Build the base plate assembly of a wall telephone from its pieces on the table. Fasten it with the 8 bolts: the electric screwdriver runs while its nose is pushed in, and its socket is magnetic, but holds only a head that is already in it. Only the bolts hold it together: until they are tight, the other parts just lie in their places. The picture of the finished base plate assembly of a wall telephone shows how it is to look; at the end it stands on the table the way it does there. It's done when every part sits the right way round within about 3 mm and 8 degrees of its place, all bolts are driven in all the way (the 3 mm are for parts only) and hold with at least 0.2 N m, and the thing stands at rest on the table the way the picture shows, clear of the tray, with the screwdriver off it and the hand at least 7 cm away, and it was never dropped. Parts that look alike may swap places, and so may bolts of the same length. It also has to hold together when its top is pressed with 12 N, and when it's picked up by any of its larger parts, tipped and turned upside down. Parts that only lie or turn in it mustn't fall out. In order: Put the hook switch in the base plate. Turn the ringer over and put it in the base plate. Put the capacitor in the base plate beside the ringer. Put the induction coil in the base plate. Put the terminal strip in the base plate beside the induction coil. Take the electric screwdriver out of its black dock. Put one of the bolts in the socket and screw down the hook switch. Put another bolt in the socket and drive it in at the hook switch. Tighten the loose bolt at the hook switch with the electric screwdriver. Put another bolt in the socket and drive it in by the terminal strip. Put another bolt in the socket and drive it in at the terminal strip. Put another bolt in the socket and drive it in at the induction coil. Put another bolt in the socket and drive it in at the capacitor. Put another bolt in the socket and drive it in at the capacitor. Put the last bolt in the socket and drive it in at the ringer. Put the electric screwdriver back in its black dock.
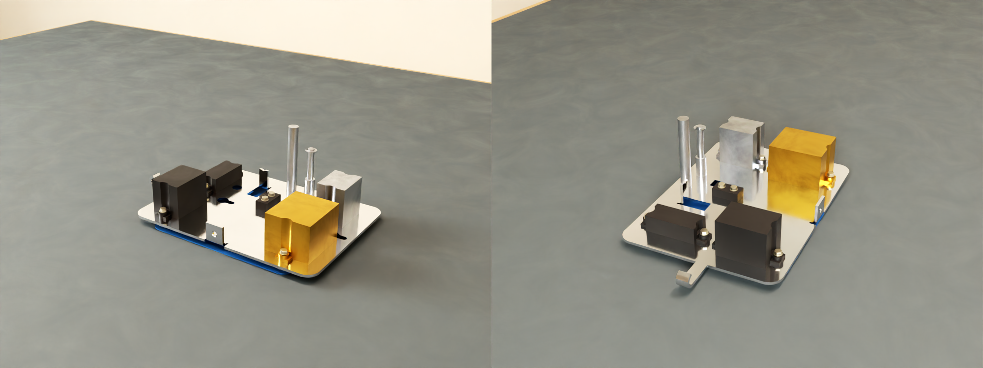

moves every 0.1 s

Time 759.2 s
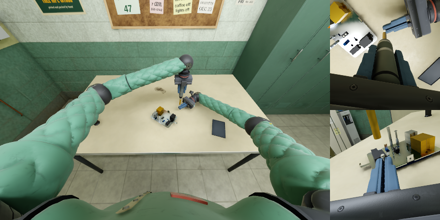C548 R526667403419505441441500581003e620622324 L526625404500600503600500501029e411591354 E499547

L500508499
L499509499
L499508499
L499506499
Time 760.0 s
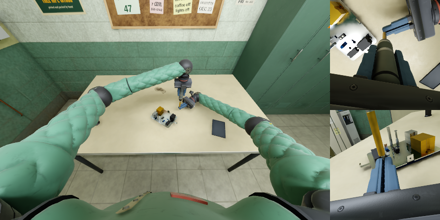C548 R526667403419506441441500581003e620622324 L527632404500600503600500501029e411594353 E499547

L499501500
L500502500
L500502499
R499496499500500501509 L499502498
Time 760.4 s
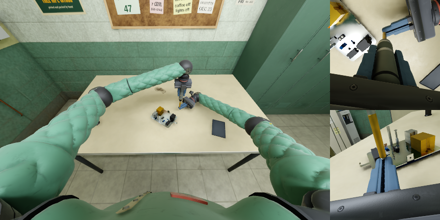C548 R526667403420506441441500581003e620622324 L527633404500600503600500501029e412594353 E499547

L499502498
L499503498
L499504498
L499504498
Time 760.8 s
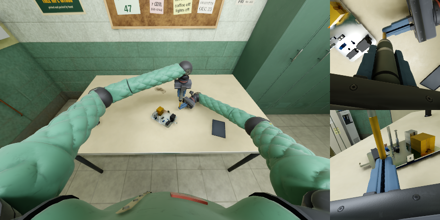C548 R526667403419506441441500581003e620622324 L527634404500600503600500502029e411595353 E499547

R499497499
L499502498
hold
hold
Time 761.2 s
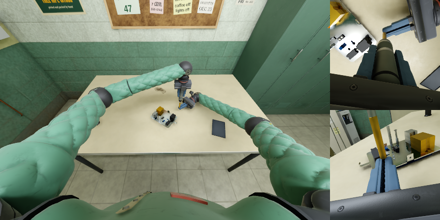C548 R526667403419506441441500581003e620622324 L527634404500600503600500502029e411595353 E499547

R499498498500500500500 L499497499
hold
hold
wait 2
R499497499
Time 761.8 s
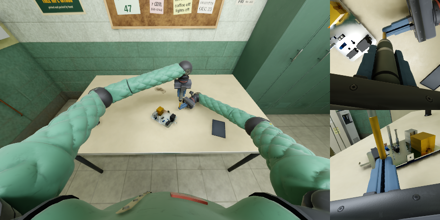C548 R526667403419506441441500581003e621622324 L527634404500600502600500501029e411595353 E499547

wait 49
R499497499500500500514
R499497499500500500508
hold
R500498499500500500497 L499499498
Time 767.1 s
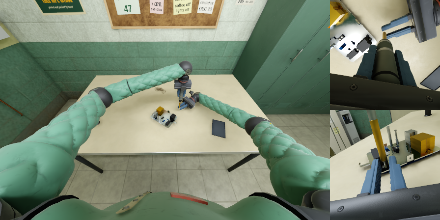C548 R526667403419506441441500581011e621622324 L527634404500600503600500501029e411595353 E499547

hold
R500499500 L499496499
R502498501500500500497 L500494500
R507497503 L499490500
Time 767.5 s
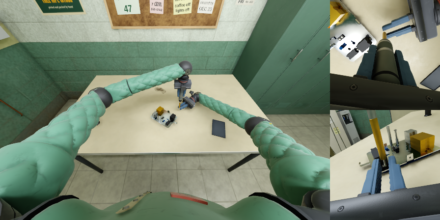C548 R527667404419506441441500581014e620622324 L527634404500600503600500501029e411595353 E499547

R512496505 L497487500
R518493505 L490487500
R524488504500500500520 L482489501
R529482500 L471494504
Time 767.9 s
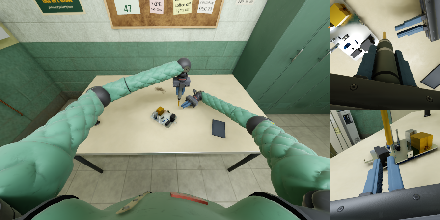C548 R533665406419506441441500581011e622620324 L524630405500600503600500501029e408594353 E499547

R533476495e515488498 L461499507
R534475493 L455505510
R533476492 L453508511
R526482494 L455509510e472501490
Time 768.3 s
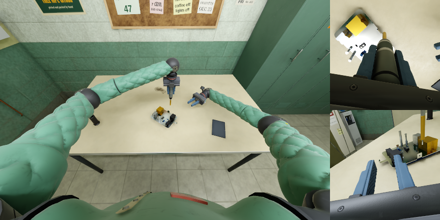C548 R549655404419506441441500581031e634615320 L505632409500600503600499501029e394594349 E499547

R517487497 L459508507
R508492498 L466508505
L475509502
L486506501
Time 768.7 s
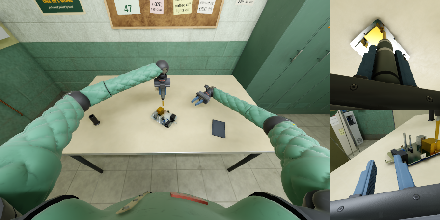C548 R554652403419506441441500581031e637613318 L492637412501600503600499501029e384595344 E499547

L494503500
L499500500
hold
R499498499
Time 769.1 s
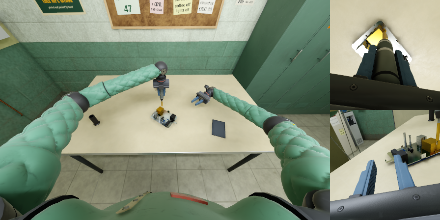C548 R554652403419506441441500581031e637613318 L490638413500600503600500501029e383596344 E499547

hold
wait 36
L499498499
L500499499
L500501499
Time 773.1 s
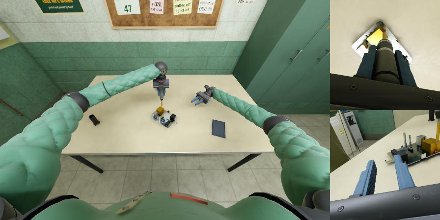C548 R554652403419506441441500581031e637613318 L490638413500600503600500501029e383596344 E499547

L500502499
L500503499
L500503499
L500503498
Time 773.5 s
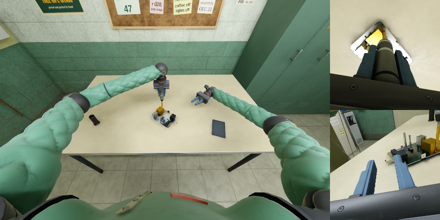C548 R554652403419506441441500581031e637613318 L491641413500600503600500501029e384597343 E499547

L499503498
L499503498
L499503498
L499503498
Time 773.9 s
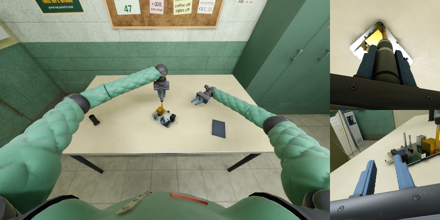C548 R554652403419506441441500581031e637613318 L491643412500600503600500501029e384598343 E499547

L499502498
L499501499
L500501499
L500502499
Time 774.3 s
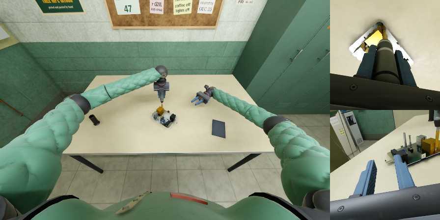C548 R554652403419506441441500581031e637613318 L491644412500600503600500501029e384599343 E499547

L499501499
L499501499
L499501499
L499501498
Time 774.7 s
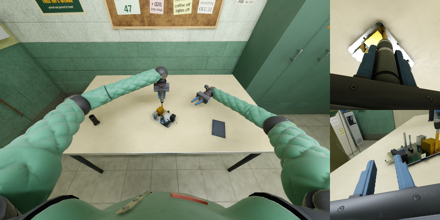C548 R554652403419506441441500581031e637613318 L491646412500600503600500501029e384599342 E499547

L499501498
hold
L499501499
L499498499
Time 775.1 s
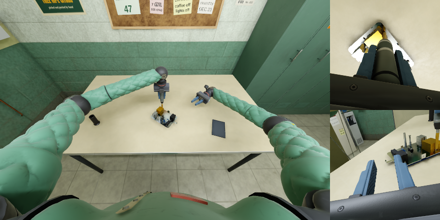C548 R554652404419506441441500581031e637613319 L491646412500600503600500501029e384600343 E499547

hold
hold
hold
hold
hold
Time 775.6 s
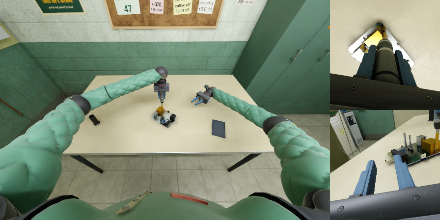C548 R554652404419506441441500581031e637613318 L491646412500600503600500501029e384600342 E499547

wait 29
L499498499
L499497500
hold
hold
L500498499
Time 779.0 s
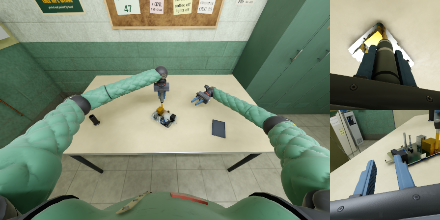C548 R554652403419506441441500581031e637613318 L491646412500600503600500501029e384599342 E499547

L500499499
hold
L499499499
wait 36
L499498498
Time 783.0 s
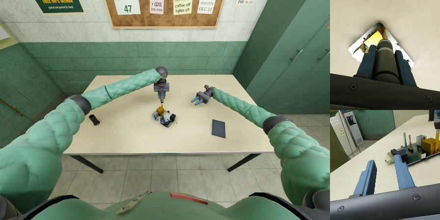C548 R554652404419506441441500581031e637613318 L491646413500600503600500501029e384600343 E499547

L499497498
L499496498
L499496499
L499497499
L499499499
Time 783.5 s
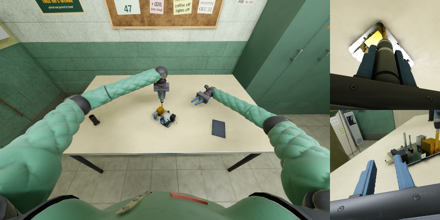C548 R554652403419506441441500581031e637613318 L491646412500600503600500501029e384599342 E499547

hold
L499499499
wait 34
L499499499
L499501499
L499503499
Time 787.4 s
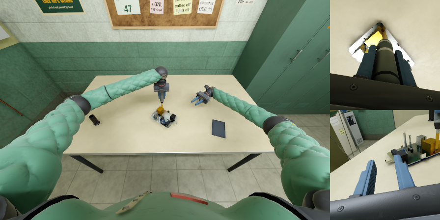C548 R554652403419506441441500581031e637613318 L491646412500600503600500501029e384600342 E499547

hold
L500503499
L500503499
L499503499
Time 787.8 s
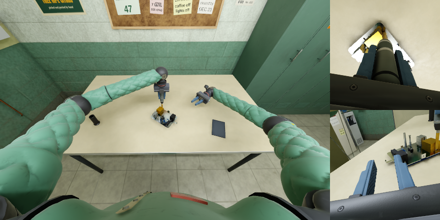C548 R554652404419506441441500581031e637614319 L491647413500600503600500501029e384600343 E499547

L499503499
hold
L499503498
L499504499
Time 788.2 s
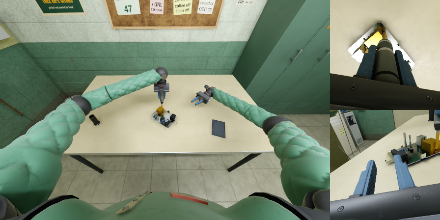C548 R554652404419506441441500581031e637614319 L491647413500600503600500501029e384600343 E499547

hold
hold
hold
hold
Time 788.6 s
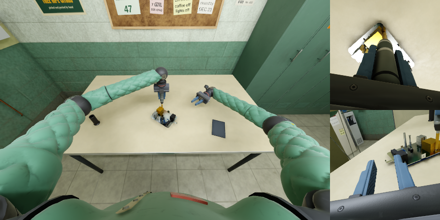C548 R554652404419506441441500581031e637614319 L491647413500600502600500501029e384600343 E499547

L499504498
hold
hold
hold
